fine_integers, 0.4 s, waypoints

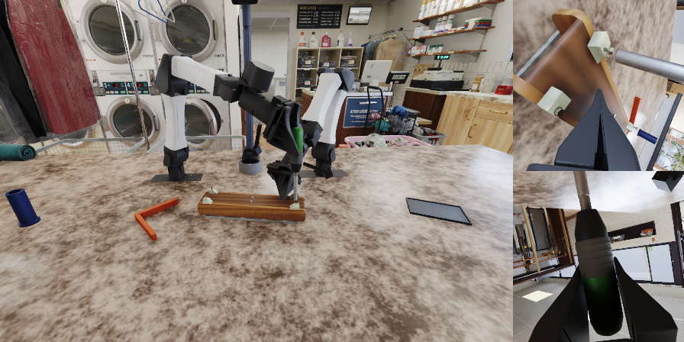R 378 115 975, 54 74 -41, -80 60 1, 33. L 342 91 821, 59 -54 -60, 32 -53 79, 0. Camera 922 -11 1167, -91 4 -41, 5 100 -1
37813,11508,97509,-9130,18317,6055,3263,34163,9128,82111,21501,7313,5514,0

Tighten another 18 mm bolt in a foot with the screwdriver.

37650,11323,97827,-9253,18417,6007,2270,34077,9206,82113,21445,7370,5384,0
